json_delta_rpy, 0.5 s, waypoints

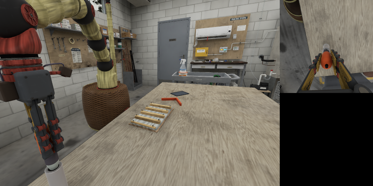R 389 -680 939, 0 0 -100, 100 -8 0, 34. Base. Camera 712 -817 1141, -41 86 -29, 91 42 -3

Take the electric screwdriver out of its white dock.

{"arm": {"position": {"x": -0.5, "y": 0.9, "z": 73.4}, "rotation": {"roll": -0.5, "pitch": -0.3, "yaw": 0.3}, "grip": 0.00}, "base": {"forward": 0.0, "left": -0.3, "turn_left": 0.0}}
